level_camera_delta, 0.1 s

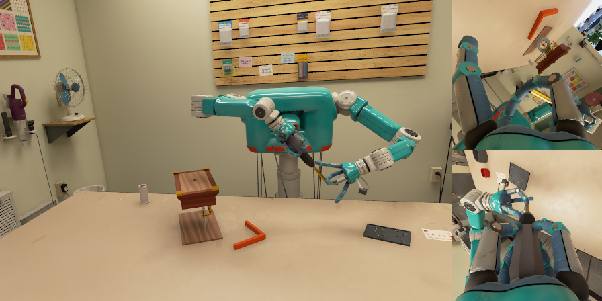R 262 344 1167, 62 78 -9, -43 43 80, 25, tips 0 -20 122, 20 0 122, 0 19 123, -18 0 122. L 353 471 1148, -89 42 15, -17 -1 -98, 0, tips 0 5 111, 88 0 115, 0 -5 111, -88 0 116. Base. Camera 643, -2 27 96, 100 7 0

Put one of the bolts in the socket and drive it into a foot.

R500500500500500500485t501524486i466499476m503464473r531499479 L500500500t500498498i501500500m500502499r497500497 B500500500
